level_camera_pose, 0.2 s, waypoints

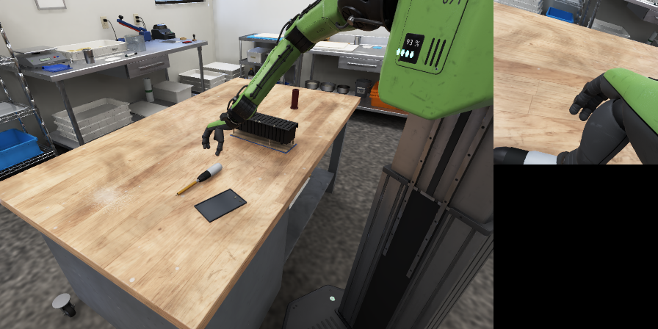R -134 511 910, -23 96 -18, -67 -2 74, 52, tips 15 14 124, 24 80 125, 6 81 126, -10 40 66. Base. Camera 606, 0 54 84, 100 0 0
R467628477477596482433498574052t500500500i500500500m500500500r500500500 B500500500

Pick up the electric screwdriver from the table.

R463626471477596482432497573052t500499500i500500501 B500500497
